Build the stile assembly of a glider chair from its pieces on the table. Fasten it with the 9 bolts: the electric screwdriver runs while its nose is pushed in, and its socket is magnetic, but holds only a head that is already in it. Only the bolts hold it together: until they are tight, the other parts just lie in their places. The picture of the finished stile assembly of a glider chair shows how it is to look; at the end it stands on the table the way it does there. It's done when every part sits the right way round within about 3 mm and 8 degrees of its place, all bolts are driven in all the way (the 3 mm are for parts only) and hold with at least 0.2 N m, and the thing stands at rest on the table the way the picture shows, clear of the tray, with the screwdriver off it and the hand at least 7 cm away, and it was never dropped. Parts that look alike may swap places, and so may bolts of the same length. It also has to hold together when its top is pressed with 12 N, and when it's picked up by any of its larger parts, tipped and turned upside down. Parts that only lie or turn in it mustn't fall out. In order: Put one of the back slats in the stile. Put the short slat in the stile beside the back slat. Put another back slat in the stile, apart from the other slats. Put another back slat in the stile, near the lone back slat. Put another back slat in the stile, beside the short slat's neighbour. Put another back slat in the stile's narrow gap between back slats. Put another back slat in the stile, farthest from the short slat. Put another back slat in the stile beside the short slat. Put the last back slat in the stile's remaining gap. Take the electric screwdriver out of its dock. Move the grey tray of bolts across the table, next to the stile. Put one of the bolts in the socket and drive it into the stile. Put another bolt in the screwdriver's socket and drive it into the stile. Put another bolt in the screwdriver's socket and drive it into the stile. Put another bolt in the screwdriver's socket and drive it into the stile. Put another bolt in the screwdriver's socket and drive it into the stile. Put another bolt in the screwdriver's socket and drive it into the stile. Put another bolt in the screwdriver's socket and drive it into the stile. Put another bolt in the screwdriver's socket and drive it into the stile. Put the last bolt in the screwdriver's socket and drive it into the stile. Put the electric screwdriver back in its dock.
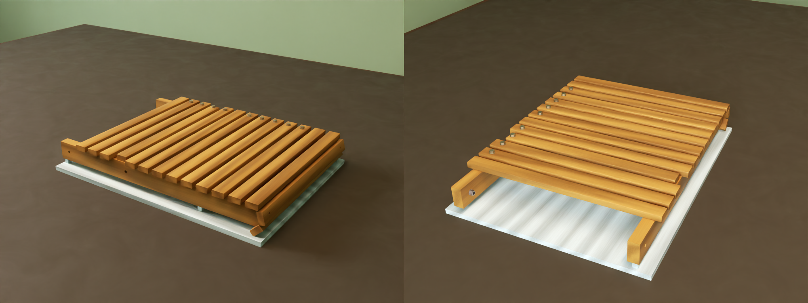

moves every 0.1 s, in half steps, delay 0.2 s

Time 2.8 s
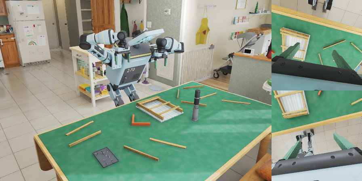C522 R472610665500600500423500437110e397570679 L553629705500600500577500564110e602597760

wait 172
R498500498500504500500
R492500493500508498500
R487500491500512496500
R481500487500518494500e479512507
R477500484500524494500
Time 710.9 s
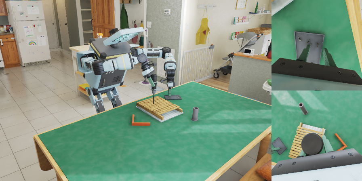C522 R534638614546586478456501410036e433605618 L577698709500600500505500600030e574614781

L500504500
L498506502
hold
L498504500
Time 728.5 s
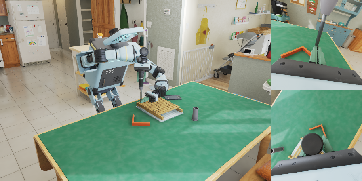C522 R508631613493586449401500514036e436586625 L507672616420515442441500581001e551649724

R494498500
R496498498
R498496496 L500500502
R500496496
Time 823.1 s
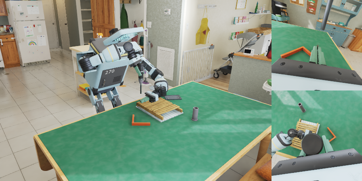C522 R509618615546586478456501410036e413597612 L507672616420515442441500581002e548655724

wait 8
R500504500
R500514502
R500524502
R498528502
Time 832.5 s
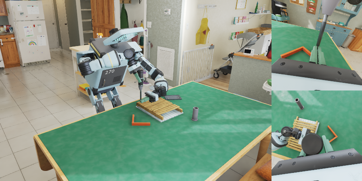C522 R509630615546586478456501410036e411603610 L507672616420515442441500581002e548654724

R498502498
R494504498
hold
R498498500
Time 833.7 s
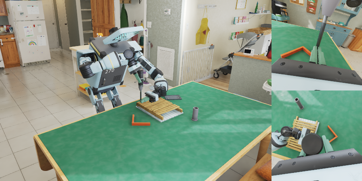C522 R509631615546586478456501410036e413608610 L507672616420515442441500581002e547653724

R498500498
R496500498
R496498500
R496500500
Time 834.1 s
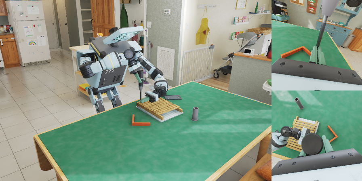C522 R509631615546586478456501410036e412608610 L507672616420515442441500581002e547653724

R498500502
hold
R502500504
hold
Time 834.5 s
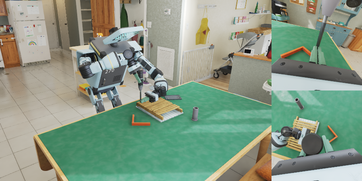C522 R509631615547586478456501410036e412608610 L507672616420515442441500581002e547653724

R504500502
hold
R500498500
hold
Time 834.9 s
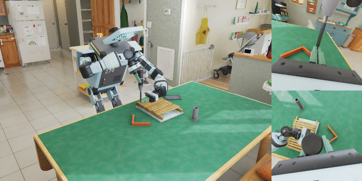C522 R509631615546586478456501410036e412608610 L507672616420515442441500581002e547653724

hold
hold
R500500500
hold
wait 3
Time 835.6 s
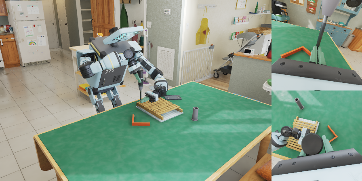C522 R509631615546586478456501410036e412608610 L507672616420515442441500581002e547653724

hold
Re504512500
hold
hold
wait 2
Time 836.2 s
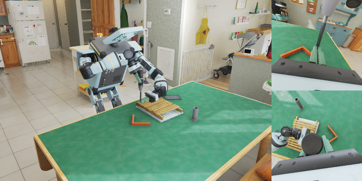C522 R509631615546586478456501410036e413609610 L507672616420515442441500581002e547653724

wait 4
R500496502
R500494502
R500494502
hold
hold
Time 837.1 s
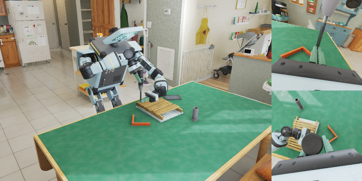C522 R509631615546586478456501410036e413609610 L507671616420515442441500581002e547653724

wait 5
L500502500500500500514
L500502500500500500511
hold
hold
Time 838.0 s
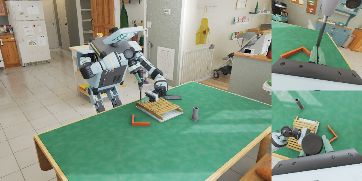C522 R509630615546586478456501410036e413609610 L507672616420515442441500581010e547653724

hold
R498494500
R498488500 L500500502
R500482500 L508500507502498498500
R502476500 L519500511502498498497
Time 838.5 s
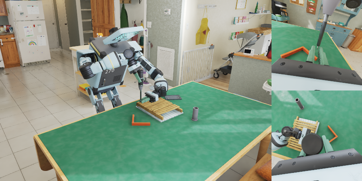C522 R509630615546586478456501410036e413609610 L507672616420515442442500581013e547653724

R510482507 L537506517507492492507
R519494515 L553514520515484485490
R534514529 L571524519522474478497
R547534538 L581534520528468472495
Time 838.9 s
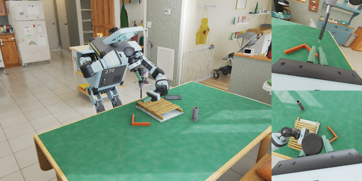C522 R510627616546586478456501410036e414607611 L513673618423521439438499578008e550653727

R549548540 L575540517528468472500
R545552537 L561540510524470476500
R534548531 L538538505517480485500e520460501
R522542522 L516532499509490493500
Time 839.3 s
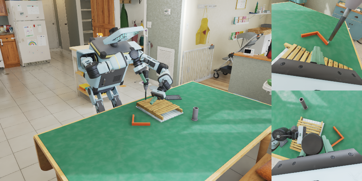C522 R521636624546586478456501410036e425611614 L530681623447548430420500560000e562640736

R509530511 L504526498504496496500
R504516504 L498514498
R500508502 L498508500
hold
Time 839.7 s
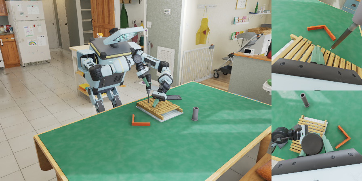C522 R524644627546586478456501410036e428615615 L532687622452553430417500556000e563638735

hold
L500500500
hold
hold
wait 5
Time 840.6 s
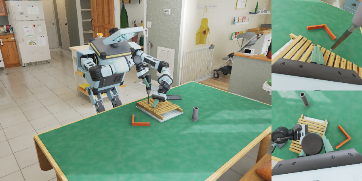C522 R524644627546586478456501410036e428615615 L532687622452553430417500556000e563639735

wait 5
R500498500
R500504500 L500502500
R500512500 L502506500
R500518502 L502508502
R498520502 L502508502
R498514502 L502506500
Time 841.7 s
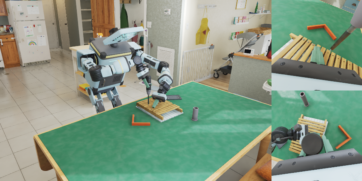C522 R525646627546586478456501410036e428616615 L532688622452553430417500556000e562639735

R498506500
R500500500
hold
hold
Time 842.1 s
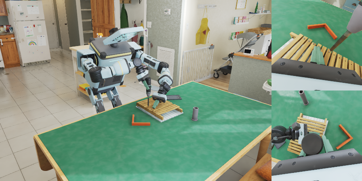C522 R524649627546586478456501410036e427617615 L533689622452553430417500556000e562640735

hold
hold
hold
hold
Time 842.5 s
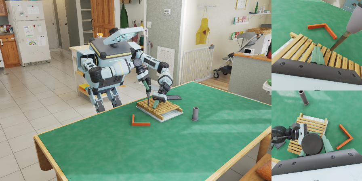C522 R524649627546586478456501410036e427617615 L533689622452553430417500556000e562640735

hold
hold
hold
hold
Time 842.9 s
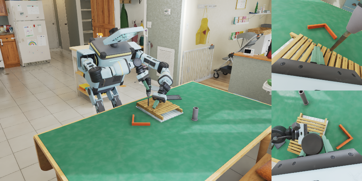C522 R524649627546586478456501410036e427617615 L533689622452553430417500556000e562640735

hold
hold
hold
R500500500
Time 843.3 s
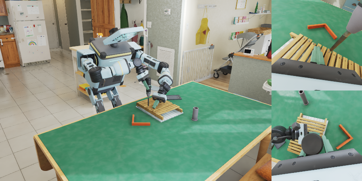C522 R524649627546586478456501410036e427617615 L533689622452553430417500556000e562640735

hold
hold
R498500502
hold
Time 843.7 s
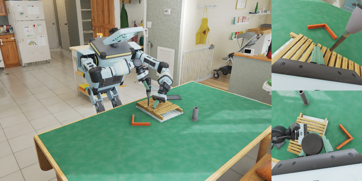C522 R524650627546586478456501410036e427618615 L533689622452553430417500556000e562640735

hold
R498498500
R498498498
R500500498
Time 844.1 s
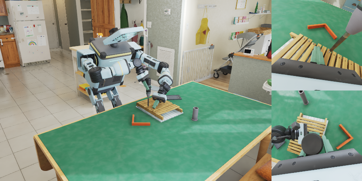C522 R524650627547586478456501410036e427618615 L533689622452553430417500556000e562640735

R502500498
hold
R502498500
R502498502
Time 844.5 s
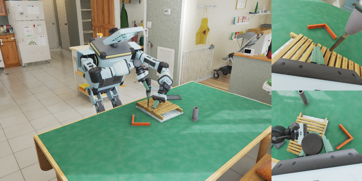C522 R524650627546586478456501410036e427618615 L533689622452553430417500556000e562640735

R502498504
R498498504
hold
R498500500500500500500
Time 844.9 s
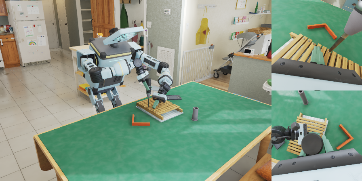C522 R525650627546586478456501410036e427618615 L533689622452553430417500556000e562640735

hold
R500500500
R498500500
R498500500
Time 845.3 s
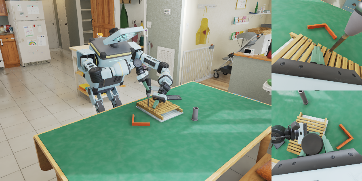C522 R524651627546586478456501410036e427618615 L533689622452553430417500556000e562640735

R500500500
R500500500
hold
R500500500
